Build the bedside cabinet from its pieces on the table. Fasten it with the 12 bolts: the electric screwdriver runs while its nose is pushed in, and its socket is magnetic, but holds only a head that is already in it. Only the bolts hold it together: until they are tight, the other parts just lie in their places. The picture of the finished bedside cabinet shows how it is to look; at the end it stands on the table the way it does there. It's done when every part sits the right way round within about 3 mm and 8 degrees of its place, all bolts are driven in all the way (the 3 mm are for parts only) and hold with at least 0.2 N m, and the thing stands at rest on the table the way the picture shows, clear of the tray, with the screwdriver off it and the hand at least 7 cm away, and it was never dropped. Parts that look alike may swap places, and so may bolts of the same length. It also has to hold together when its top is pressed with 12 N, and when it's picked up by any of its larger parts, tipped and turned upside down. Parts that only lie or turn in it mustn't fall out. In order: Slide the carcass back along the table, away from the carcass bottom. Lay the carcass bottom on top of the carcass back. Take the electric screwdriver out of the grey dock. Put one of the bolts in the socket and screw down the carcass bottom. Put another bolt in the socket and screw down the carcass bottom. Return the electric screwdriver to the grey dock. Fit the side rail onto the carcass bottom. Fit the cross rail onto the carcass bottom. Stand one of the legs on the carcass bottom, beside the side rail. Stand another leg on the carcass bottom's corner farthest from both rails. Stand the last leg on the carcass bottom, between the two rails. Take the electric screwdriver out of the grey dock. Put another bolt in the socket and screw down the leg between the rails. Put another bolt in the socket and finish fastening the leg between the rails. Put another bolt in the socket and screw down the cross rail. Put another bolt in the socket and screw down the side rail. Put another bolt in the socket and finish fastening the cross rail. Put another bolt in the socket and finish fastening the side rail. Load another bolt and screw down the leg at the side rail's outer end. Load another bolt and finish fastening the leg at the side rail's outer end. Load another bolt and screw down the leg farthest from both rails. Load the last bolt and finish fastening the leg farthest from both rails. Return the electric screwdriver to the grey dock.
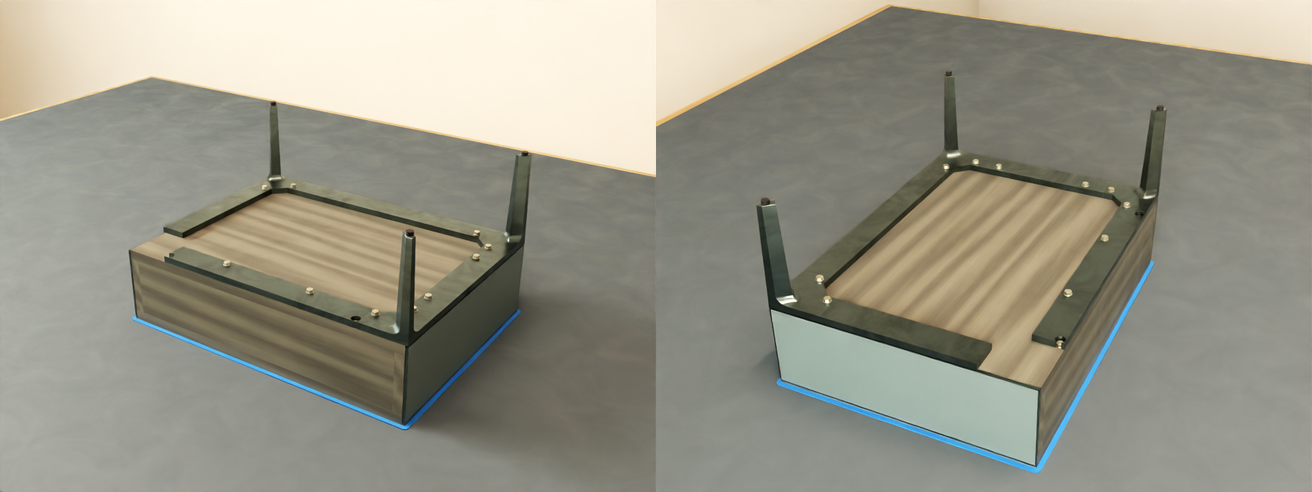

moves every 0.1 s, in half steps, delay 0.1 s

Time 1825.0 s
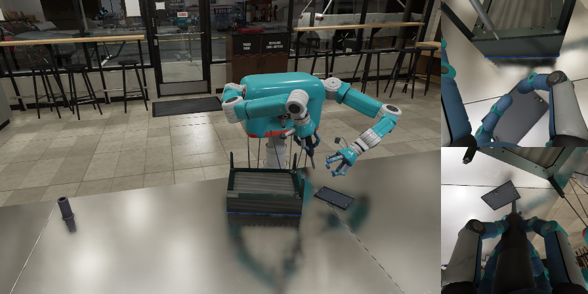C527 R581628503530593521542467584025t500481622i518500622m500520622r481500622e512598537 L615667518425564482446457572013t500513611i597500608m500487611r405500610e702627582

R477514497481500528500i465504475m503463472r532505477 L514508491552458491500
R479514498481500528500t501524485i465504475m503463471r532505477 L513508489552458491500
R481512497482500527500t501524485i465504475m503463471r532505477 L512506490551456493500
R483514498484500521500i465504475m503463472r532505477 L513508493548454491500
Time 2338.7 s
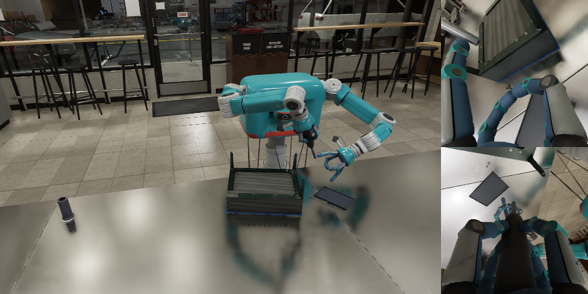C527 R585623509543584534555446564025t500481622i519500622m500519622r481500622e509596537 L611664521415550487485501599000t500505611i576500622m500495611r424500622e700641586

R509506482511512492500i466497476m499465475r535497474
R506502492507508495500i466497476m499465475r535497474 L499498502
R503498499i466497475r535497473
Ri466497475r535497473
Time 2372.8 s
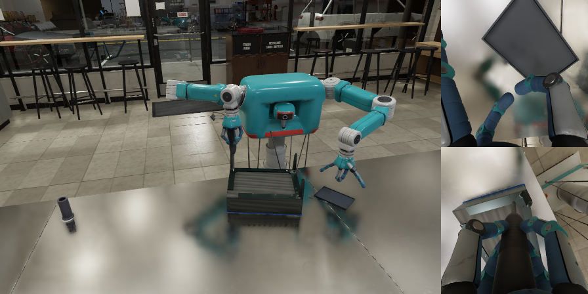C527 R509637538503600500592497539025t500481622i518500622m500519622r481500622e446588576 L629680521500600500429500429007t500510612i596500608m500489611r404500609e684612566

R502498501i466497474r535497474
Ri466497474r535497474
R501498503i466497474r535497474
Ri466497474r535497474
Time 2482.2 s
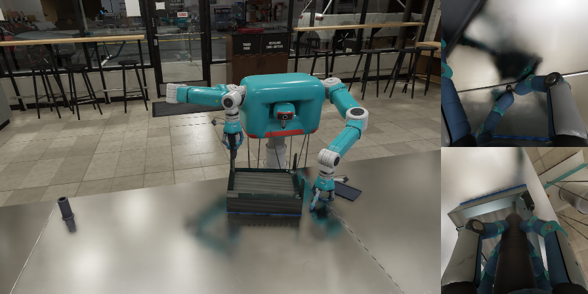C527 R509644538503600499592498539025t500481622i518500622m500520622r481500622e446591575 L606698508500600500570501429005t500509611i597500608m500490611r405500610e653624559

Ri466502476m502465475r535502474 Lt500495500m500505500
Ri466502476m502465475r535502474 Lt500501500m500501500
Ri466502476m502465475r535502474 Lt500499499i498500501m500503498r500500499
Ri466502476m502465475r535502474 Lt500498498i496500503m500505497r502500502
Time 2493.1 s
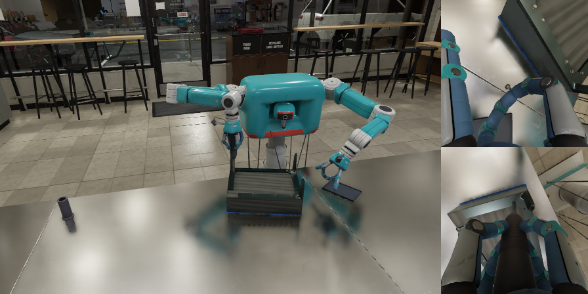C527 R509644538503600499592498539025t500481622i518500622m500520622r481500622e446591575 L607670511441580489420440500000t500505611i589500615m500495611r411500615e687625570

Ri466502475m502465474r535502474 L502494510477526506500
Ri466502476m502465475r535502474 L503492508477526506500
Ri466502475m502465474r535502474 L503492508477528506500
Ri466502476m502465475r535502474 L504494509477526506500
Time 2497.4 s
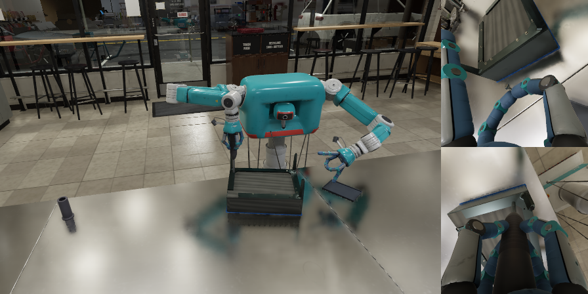C527 R509643538503600500592498539025t500481622i518500622m500520622r481500622e446591575 L611665521414550487485500599000t500505611i589500615m500495611r411500615e698644587

R501434503i466502475m502465474r535502474
R501410503i466502475m502465474r535502474
R500400500i466502475m502465474r535502474
R513412493502500496500i466502475m502465474r535502474
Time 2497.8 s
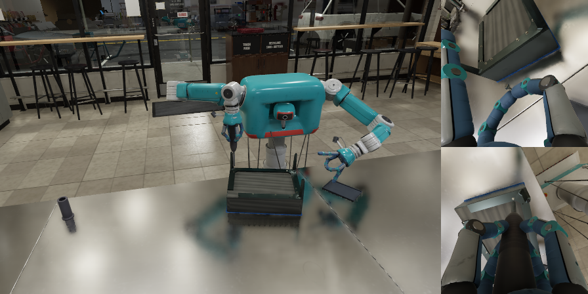C527 R509629538503600500592497539025t500481622i518500622m500520622r481500622e447587575 L611665521414550487485500599000t500505611i589500615m500495611r411500615e698644587

R532436485504498493500i466502475m502465474r535502474
R558466476508496489500i466502475m502465474r535502474
R578492466510494485500i466502475m502465474r535502474e548508437
R587506462509494482500i466502475m502465474r535502474
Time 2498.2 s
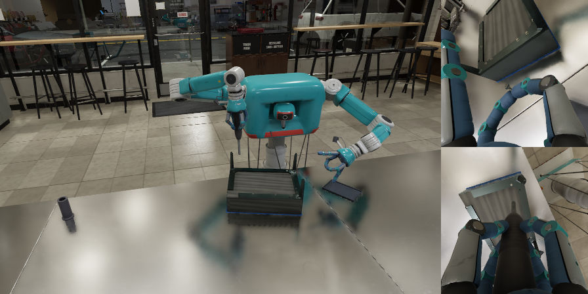C527 R517618535508600504591491541025t500481622i518500622m500519622r481500622e453586567 L611665521414550487485500599000t500505611i589500615m500495611r411500615e698644587

R587508462510494480500i466502475m502465474r535502474
R585508463510494480500i466502475m502465474r535502474
R585508463510494480500i466502475m502465474r535502474
R586506464510494480500i466502475m502465474r535502474
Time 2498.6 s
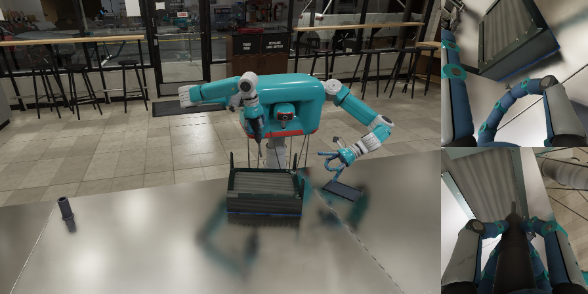C527 R539621525523596514586473544025t500481622i518500622m500519622r481500622e469591551 L611665521414550487485500599000t500505611i589500615m500495611r411500615e698644587

R590504466510494480500i466502475m502465474r535502474
R590502466510496480500i466502475m502465474r535502474e570516462
R589502463509496482500i466502475m502465474r535502474 Le500496500
R589506463509494482500i466502475m502465474r535502474
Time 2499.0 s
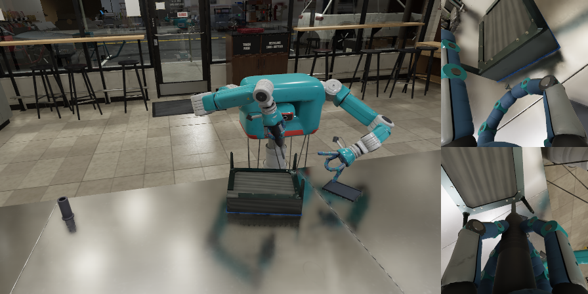C527 R559623517535590524579458544025t500481622i518500622m500519622r481500622e485595542 L611665521414550487485499599000t500505611i589500615m500495611r411500615e698644586

R589506463508494480500i466502475m502465474r535502474
R586510464510494480500i466502475m502465474r535502474
R582504464509494482500i466502475m502465474r535502474 L499496502
R565502475506496488500i466502475m502465474r535502474
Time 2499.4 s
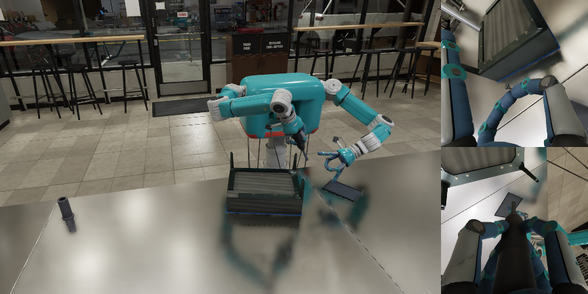C527 R579625509546582533570443544025t500481622i518500622m500519622r481500622e504600537 L611665521414550487485499599000t500505611i589500615m500495611r411500615e698643587

R541500485503498490500i466502475m502465474r535502474
R519498494501500494500i466502475m502465474r535502474
R505496498i466502475m502465474r535502474
Ri466502475m502465474r535502474
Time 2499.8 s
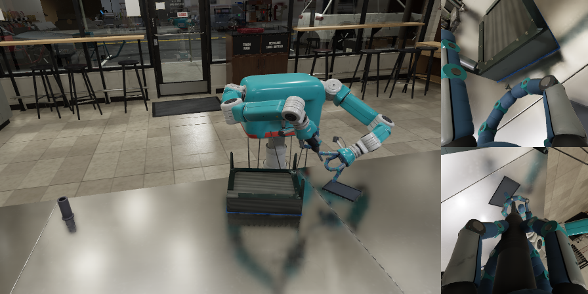C527 R587626506550579536566438543025t500481622i518500622m500519622r481500622e511601537 L611665521414550487485500599000t500505611i589500615m500495611r411500615e698643587

Ri466502475m502465474r535502474
Ri466502475m502465474r535502474
Ri466502475m502465474r535502474
Ri466502475m502465474r535502474
Ri466502475m502465474r535502474
Ri466502475m502465474r535502474
Ri466502475m502465474r535502474
Ri466502475m502465474r535502474
Ri466502475m502465474r535502474
Ri466502475m502465474r535502474
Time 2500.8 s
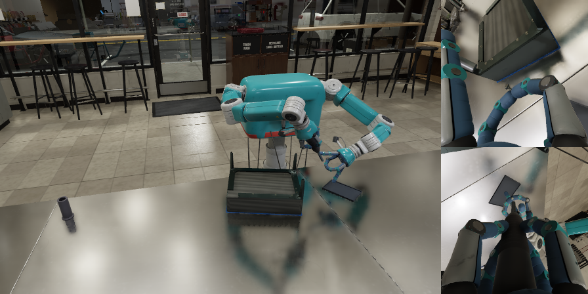C527 R587626506550579536566438543025t500481622i518500622m500519622r481500622e511601537 L611665521414550487485500599000t500505611i589500615m500495611r411500615e698643587

Ri466502475m502465474r535502474
Ri466502475m502465474r535502474
Ri466502475m502465474r535502474
Ri466502475m502465474r535502474
Ri466502475m502465474r535502474
Ri466502475m502465474r535502474
Ri466502475m502465474r535502474
Ri466502475m502465474r535502474
Ri466502475m502465474r535502474
Ri466502475m502465474r535502474
Ri466502475m502465474r535502474
Ri466502475m502465474r535502474
Ri466502475m502465474r535502474
Ri466502475m502465474r535502474
Ri466502475m502465474r535502474
Ri466502475m502465474r535502474
Ri466502475m502465474r535502474
Ri466502475m502465474r535502474
Ri466502475m502465474r535502474
Ri466502475m502465474r535502474
Ri466502475m502465474r535502474
Ri466502475m502465474r535502474
Ri466502475m502465474r535502474
Rt501525484i466502475m502465474r535502474
Ri466502475m502465474r535502474
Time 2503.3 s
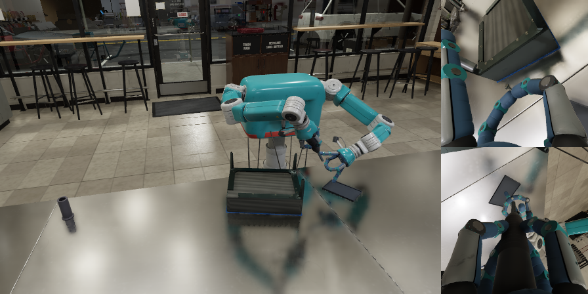C527 R587626506550579536566438543025t500481622i518500622m500519622r481500622e511601537 L611665521414550487485500599000t500505611i589500615m500495611r411500615e698643587

Ri466502475m502465475r535502474
Ri466502475m502465475r535502474
Ri466502475m502465474r535502474
Ri466502475m502465474r535502474
Ri466502475m502465474r535502474
Ri466502475m502465475r535502474 Lt500498499
Ri466502475m502465475r535502474
Ri466502475m502465474r535502474
Ri466502475m502465474r535502474
Ri466502475m502465474r535502474
Ri466502475m502465475r535502474
Ri466502475m502465475r535502474
Ri466502475m502465475r535502474
Ri466502475m502465474r535502474
Ri466502475m502465474r535502474
Ri466502475m502465475r535502474
Ri466502475m502465475r535502474
Ri466502475m502465475r535502474
Ri466502475m502465474r535502474
Ri466502475m502465474r535502474
Ri466502475m502465475r535502474
Ri466502475m502465475r535502474
Ri466502475m502465475r535502474
Ri466502475m502465475r535502474
Ri466502475m502465474r535502474
Ri466502475m502465474r535502474
R503498504i466502475m502465475r535502474
R504500505498498499500i466502475m502465475r535502474
R509506505498496499500i466502475m502465475r535502474
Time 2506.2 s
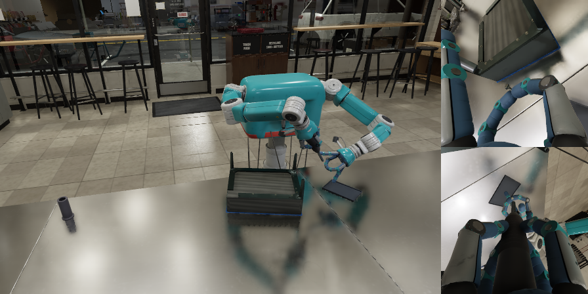C527 R588626506550579536566438543025t500481622i518500622m500519622r481500622e511601537 L611665521414550487485500599000t500505611i589500615m500495611r411500615e698643587

R511510506497494496500i466502475m502465475r535502474
R511510506497494496500i466502475m502465475r535502474
R506506505i466502475m502465475r535502474
R504500505498498499500i466502475m502465475r535502474
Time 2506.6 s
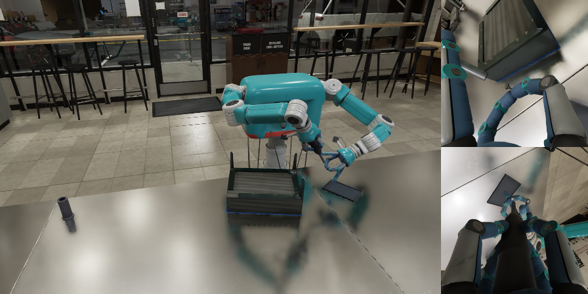C527 R590629506551578536563438547025t500481622i518500622m500519622r481500622e512603537 L611665521414550487485500599000t500505611i589500615m500495611r411500615e698643587

Ri466502475m502465475r535502474
Ri466502475m502465475r535502474
Ri466502475m502465475r534502474
Ri466502475m502465475r534502474
Ri466502475m502465475r535502474
Ri466502475m502465474r535502474
Ri466502475m502465475r535502474
Ri466502475m502465475r534502474
Ri466502475m502465475r534502474
Ri466502475m502465475r534502474
Ri466502475m502465475r535502474
Ri466502475m502465474r535502474
Ri466502475m502465475r534502474
Ri466502475m502465475r534502474
Ri466502475m502465475r534502474
Ri466502475m502465475r535502474
Ri466502475m502465475r535502474
Ri466502475m502465475r534502474
Ri466502475m502465475r534502474
Ri466502475m502465475r534502474
Ri466502475m502465475r534502474
Ri466502475m502465475r534502474
Ri466502475m502465475r534502474
Ri466502475m502465475r534502474
Ri466502475m502465475r534502475
Ri466502475m502465475r534502475
Ri466502475m502465475r535502474
Ri466502475m502465475r535502474
Ri466502475m502465475r534502474
Ri466502475m502465475r534502474
Ri466502475m502465475r534502474
Ri466502475m502465475r534502475
Ri466502475m502465475r534502475
Ri466502475m502465475r534502474
Ri466502475m502465475r535502474
Ri466502475m502465475r534502474
Ri466502475m502465475r534502475
Ri466502475m503465475r534502475
Ri466502475m503465475r534502475
Ri466502475m503465475r535502474
Ri466502475m503465475r535502474
Ri466502475m503465475r534502474
Ri466502475m503465475r534502475
Ri466502475m503465475r534502475
Ri466502475m503465475r534502475
Ri466502475m503465475r534502474
Ri466502475m503465475r534502474
Ri466502475m503465475r534502475 L499490502502500501500
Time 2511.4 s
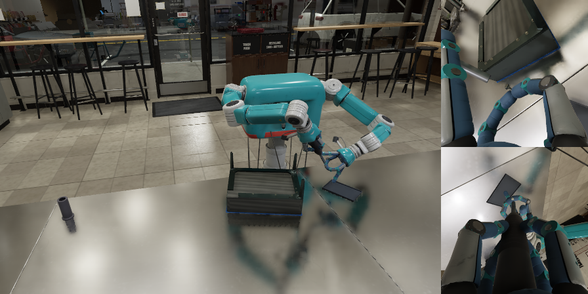C527 R590629507550578536563438547025t500481622i518500622m500519622r481500622e512603537 L611665521414550487485500599000t500505611i589500615m500495611r411500615e698643587

Ri466502475m503465475r534502475 L497482501506502501500
Ri466502475m503465475r534502475 L494480499508502502500
R499496502i466502475m503465475r534502475 L492484498508502502500
Ri466502475m503465475r534502475 L494486499506502501500
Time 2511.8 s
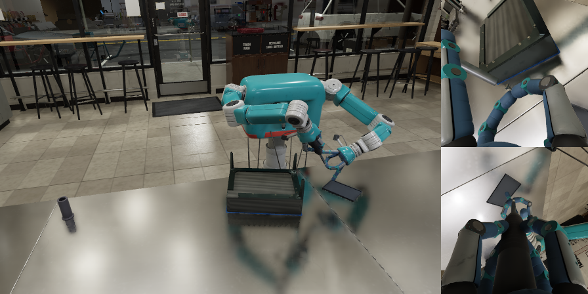C527 R590629507550578536563438547025t500481622i518500622m500519622r481500622e512603537 L610662520414550491486494599000t500505611i589500615m500495611r411500615e697642584

Ri466502475m503465475r534502475 L496488500506502501500
Ri466502475m503465475r534502475 L496492500504502500500
Ri466502475m503465475r534502475 L498492499
Ri466502475m503465475r534502475 L498492499
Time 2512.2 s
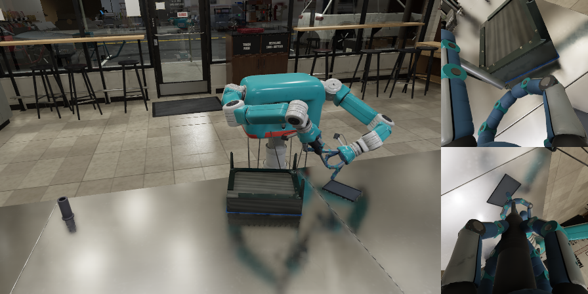C527 R590629507550578536563438547025t500481622i518500622m500519622r481500622e512603537 L609660520413550494487491599000t500505611i589500615m500495611r411500615e696641583

Ri466502475m503465475r534502475 L497494501500500500500
Ri466502475m503465475r534502475 L497496501
Ri466502475m503465475r534502475 L498494499
Ri466502475m503465475r534502475 L500494500498494499500
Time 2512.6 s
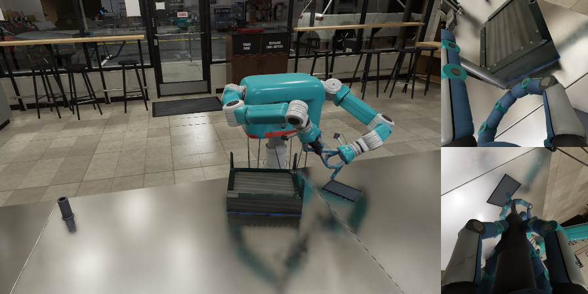C527 R590629507550578536563438547025t500481622i518500622m500519622r481500622e512603537 L609660519413550494487491599000t500505611i589500615m500495611r411500615e695641582

Ri466502475m503465475r534502475 L499494502496488495500
Ri466502475m503465475r535502475 L500496504495486493500
Ri466502475m503465475r534502475 L500494504492484494500
Ri466502475m503465475r535502475 L501496503497490496500
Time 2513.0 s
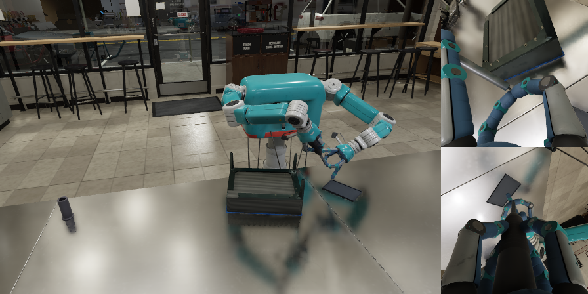C527 R590629507550578536562438547025t500481622i518500622m500519622r481500622e512603537 L609659519416552485479494598000t500505611i589500615m500495611r411500615e698639584

Ri466502475m503465475r534502475 L501496503504500500500
Ri466502475m503465475r535502474 L499496502507506504500
Ri466502475m503465475r535502474 L497496501507506504500
Ri466502475m503465475r534502475
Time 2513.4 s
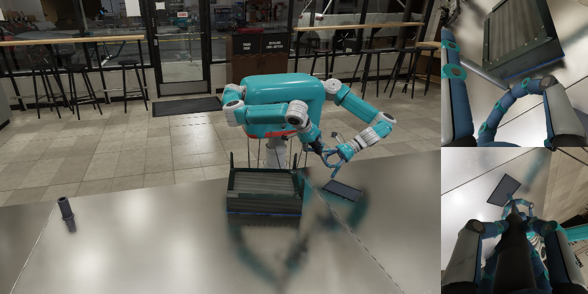C527 R590629506551578536562438547025t500481622i518500622m500519622r481500622e512603537 L609659519416552487479491597000t500505611i589500615m500495611r411500615e698639583

Ri466502475m503465475r534502475
Ri466502475m503465475r534502475
Ri466502475m503465475r535502475
Ri466502475m503465475r535502475
Ri466502475m503465475r535502475
Ri466502475m503465475r535502474
Ri466502475m503465475r535502474
Ri466502475m503465475r535502475
Ri466502475m503465475r534502475
Ri466502475m503465475r535502475
Ri466502475m503465475r535502474
Ri466502475m503465475r535502474
Ri466502475m503465475r535502475
Ri466502475m503465475r534502475
Ri466502475m503465475r535502475
Ri466502475m503465475r535502474
Ri466502475m503465475r535502474
Ri466502475m503465475r535501475
Ri466502475m503465475r534501475
Ri466502475m503465475r535501475
Ri466502475m503465475r535501474
Ri466501475m503465475r535501474
Ri466501475m503465475r535501474
Ri466501475m503465475r535501475
Ri466501475m503465475r535501475
Ri466501475m503465475r535501475
Ri466501475m503465475r535501474
Ri466501475m503465475r535501474 L501498503
Ri466501475m503465475r535501474 L503502504
Ri466501475m503465475r535501475 L506506505
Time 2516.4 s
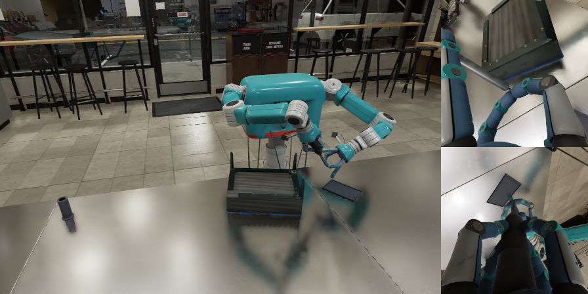C527 R590629506551578536563438547025t500481622i518500622m500519622r481500622e512603537 L609659519416552487479491597000t500505611i589500615m500495611r411500615e698639583

Ri466501475m503465475r535501475 L507510508
Ri466501475m503465475r535501474 L507512508497502501500
Ri466501475m503465475r535501474 L505512507493504501500
Ri466501475m503465475r534501474 L504512505488506501500t500497498m500504497
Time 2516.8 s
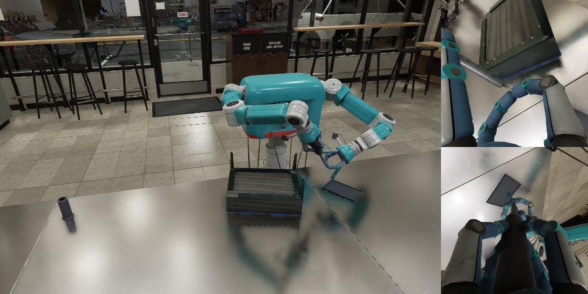C527 R590629507550578536563438547025t500481622i518500622m500519622r481500622e512603537 L610662521415552487480492598000t500504610i589500615m500496610r411500615e699641585

Ri466501475m503465475r534501475 L503512504488508501500i499500500m500505497
Ri466501475m503465475r534501475 L501506503490506502500t500496497i498500501m500506496r502500501
Ri466501475m503465475r534501475 L500502504i498500501r503500502
Ri466501475m503465475r535501475 Li494500504
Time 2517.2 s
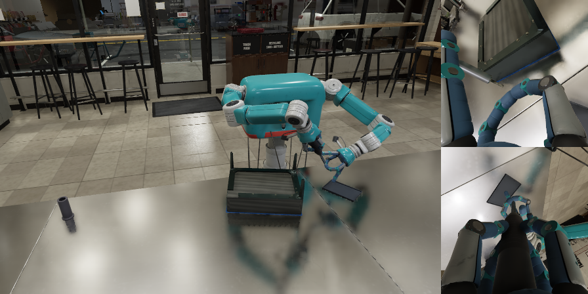C527 R590629507550578536563438547025t500481622i518500622m500519622r481500622e512603537 L611665521414550487485499599000t500504610i587500616m500496610r413500616e698644587

Ri466501475m503465475r535501475 Lr504500503
Ri466501475m503465475r534501474 Li494500503
Ri466501475m503465475r534501474 Li497500502
Ri466501475m503465475r534501475 Li498500501r499500500
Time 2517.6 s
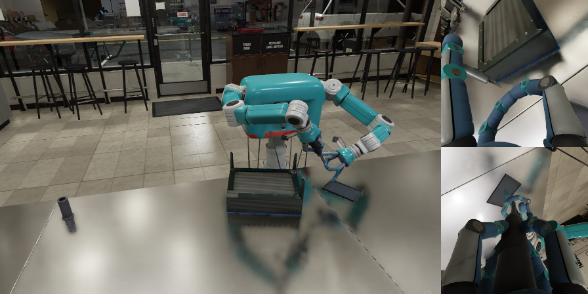C527 R590629507550578536563438547025t500481622i518500622m500519622r481500622e512603537 L611665521414550487485499599000t500504610i581500620m500496610r416500618e698644587

Ri466501475m503465475r534501475 Li497500501
Ri466501475m503465475r534501475 Li499500500
Ri466501475m503465475r535501475 Li498500501r499500499
Ri466501475m503465475r535501475 Li497500501
Ri466501475m503465475r534501475
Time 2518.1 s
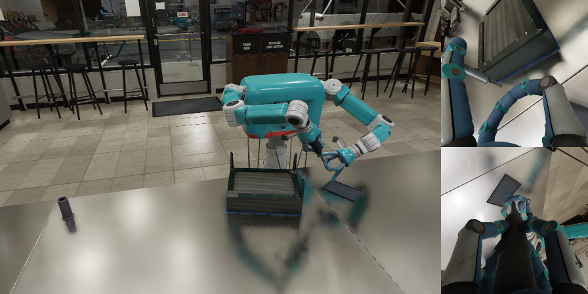C527 R590629507550578536563438547025t500481622i518500622m500519622r481500622e512603537 L611665521414550487485499599000t500504610i578500621m500496610r417500619e698644587

Ri466501475m503465475r534501474
Ri466501475m503465475r534501475
Ri466501475m503465475r534501475
Ri466501475m503465475r534501475
Ri466501475m503465475r534501475
Ri466501475m503465475r534501475
Ri466501475m503465475r534501475
Ri466501475m503465475r534501475
Ri466501475m503465475r534501475
Ri466501475m503465475r534501475
Ri466501475m503465475r534501475
Ri466501475m503465475r534501475
Ri466501475m503465475r534501475
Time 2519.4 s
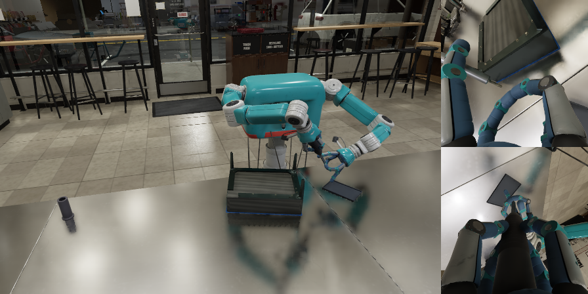C527 R590629507550578536563438547025t500481622i518500622m500519622r481500622e512603537 L611665521414550487485499599000t500504610i575500622m500496610r420500620e698644587

Ri466501475m503465475r534501475
Ri466501475m503465475r534501475
Ri466501475m503465475r534501475
Ri466501475m503465475r534501475
Ri466501475m503465475r534501475
Ri466501475m503465475r534501475
Ri466501475m503465475r534501475
Ri466501475m503465475r534501475
Ri466501475m503465475r534501475
Ri466501475m503465475r534501475 Lt500497497i502500499m500505496r498500499
Ri466501475m503465475r534501475 Lt500502499i509500495m500499498r491500494
Ri466501475m503465475r534501475 Lt500508501i517500490m500493501r487500491
Ri466501475m503465475r534501475 Lt500510501m500490501r489500492
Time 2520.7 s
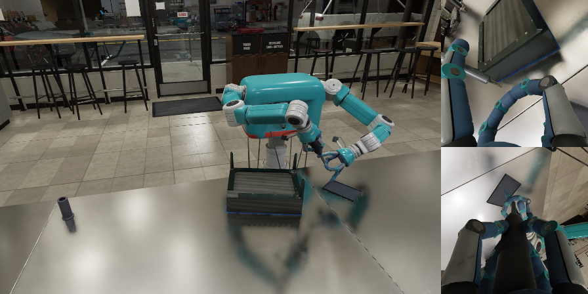C527 R590629507550578536563438547025t500481622i518500622m500519622r481500622e512603537 L611665521414550487485499599000t500505609i579500620m500496609r416500618e698644587

Ri466501475m503465475r534501475 Li511500493
Ri466501475m503465475r534501475 Li507500494m500495501
Ri466501475m503465475r534501475 Li505500496r497500497
Ri466501475m503465475r534501475 Lr497500497
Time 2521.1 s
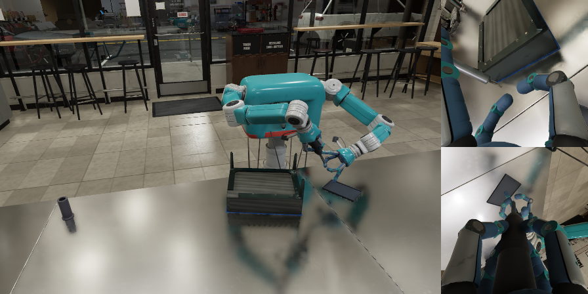C527 R590629507550578536563438547025t500481622i518500622m500519622r481500622e512603537 L611665521414550487485499599013t500514611i593500611m500487611r408500612e698644587

Ri466501475m503465475r534501475 L500496500497502501500r497500497
Ri466501475m503465475r534501475 L500496500493504501500
Ri466501475m503465475r534501475 L500498500493504501500r494500495
Ri466501475m503465475r534501475 L500498500493504501500
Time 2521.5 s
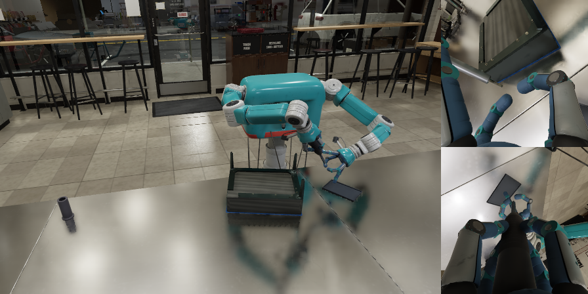C527 R590629507550578536563438547025t500481622i518500622m500519622r481500622e512603537 L611665521414549487486502599014t500514611i596500608m500487611r408500612e698644587

R499494502i466501475m503465475r534501475 L500498500493504501500r497500497
R497492501i466501475m503465475r534501475 L502498501r498500498
R496490500i466501475m503465475r534501475 L504500502
R494488499i466501475m503465475r534501475 L504504502r497500497
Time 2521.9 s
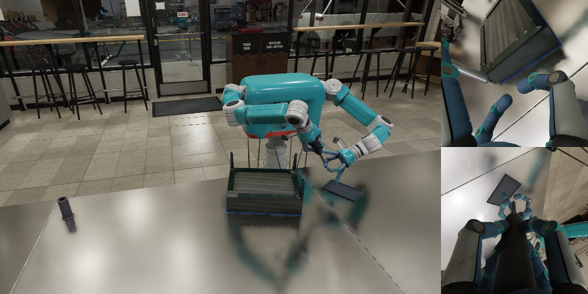C527 R590629506550578536563438547025t500481622i518500622m500519622r481500622e512603537 L611665520413548487489506599014t500514611i596500608m500487611r406500610e698645587

R492486498i466501475m503465475r534501475 L504506505
R490482497i466501475m503465475r534501475 L503506506
R489480494i466501475m503465475r534501475 L508504506
R488484494i466501475m503465475r534501475 L512502506
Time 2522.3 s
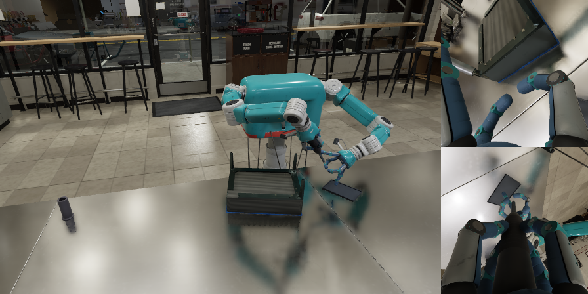C527 R588627505550578536562438547025t500481622i518500622m500519622r481500622e512601537 L612667521413548487488506599014t500514611i596500608m500487611r406500610e698646588

R482490495i466501475m503465475r534501475 L519500507
R478496495i466501475m503465475r534501475 L522496509
R474498498i466501475m503465475r534501475 L523492508
R471498499499500502500i466501475m503465475r534501475 L523488508
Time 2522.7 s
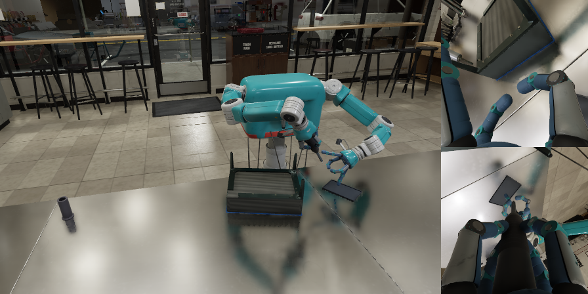C527 R585626504550578536563438547025t500481622i518500622m500519622r481500622e511601537 L616667522413548487488506599014t500514611i596500608m500487611r406500610e700646590

R460492508495496504500i466501475m503465475r534501475 L520488508502500496500
R441484526489490508500i466501475m503465475r534501475e440486507 L522492509501498489500
R427476541485484512500i466501475m503465475r534501475 L533494515502498479500t500499499m500502499r498500498
R419470552484482514500i466501475m503465475r534501475 L553494523506498467500t500497498i498500502m500505497r501500500
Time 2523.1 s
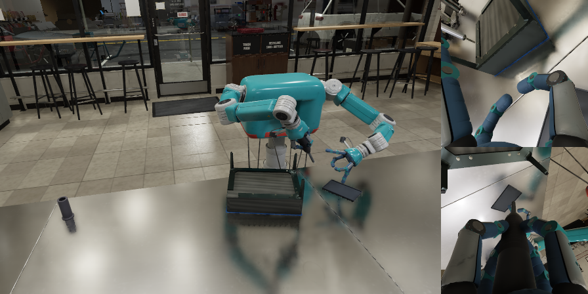C527 R576625505547581535563442552025t500481622i518500622m500519622r481500622e502600537 L621666523415552487488506599014t500514611i596500608m500487611r406500610e703643592

R419470555483482516500i466501475m503465475r534501475 L569498527508498459500t500496498i495500504m500506497r503500503
R419470552481482515500i466501475m503465475r534501475 L578494527509498453500t500496498i494500505m500506497r505500504
R418472554481480515500i466501475m503465475r534501475e430472531 L581494531510498446500i494500505r505500503
R419474555483480516500i466501475m503465475r534501475 L584496534510498446500t500498499i495500504m500503498r504500503
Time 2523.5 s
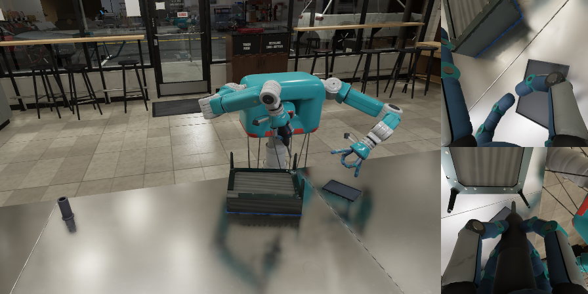C527 R555619518531591527560459569025t500481622i518500622m500519622r481500622e481594544 L638666530438578490488503599004t500510609i592500612m500492608r410500614e712626595

R418474554482480518500i466501475m503465475r534501475 L584498537510498446500t500498500i495500504m500502500r505500503
R416472553480480517500i466501475m503465475r534501475e436472545 L585496535510496446500t500502503i505500496m500495504r491500493
R414472552483482516500i466501475m503465475r534501475e435466552 L579494534509496448500t500502502i508500493m500497503e511454506
R419470552483482516500i466501475m503465475r534501475e438458558 L571492532508498455500t500502502i505500496m500496503r492500493
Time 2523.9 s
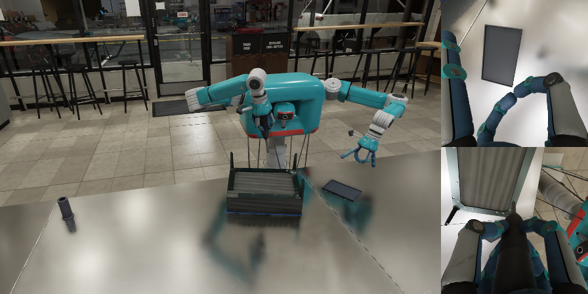C527 R536615529516597516552478582025t500481622i518500622m500519622r481500622e467588553 L657667537475597495486501599004t500509610i590500614m500492609r410500614e716615597

R423472552483482516500i466501475m503465475r534501475e442458564 L557490525506500463500i503500497r496500496
R429482553484482514500i466501475m503465475r534501475 L535496518505500473500t500500501i503500497r498500498
R443504545487486511500i466501475m503465475r534501475 L520496510503498486500
R462538530492490507500i466501475m503465475r534501475 Li504500496
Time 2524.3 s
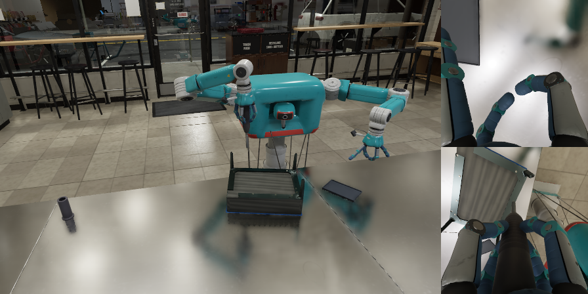C527 R522611538505600506543493590025t500481622i518500622m500519622r481500622e457582564 L668666542498600499485500599007t500511611i592500612m500490611r404500609e717611597

R480566517i466501475m503465475r534501475
R495582506499498502500i466501475m503465475r534501475
R499580502i466501475m503465475r534501475e488522505
R499564502i466501475m503465475r534501475
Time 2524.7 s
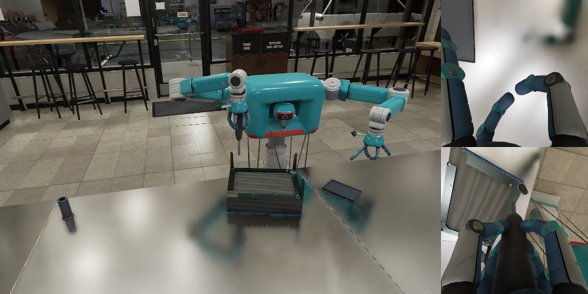C527 R516627542501600502539498592025t500481622i518500622m500519622r481500622e450588570 L669665542500600500485500599007t500510611i592500612m500490611r403500608e717611597

R498542504i466501475m503465475r534501475
R498524504i466501475m503465475r534501475
R497510501i466501475m503465475r534501475
Ri466501475m503465475r534501475
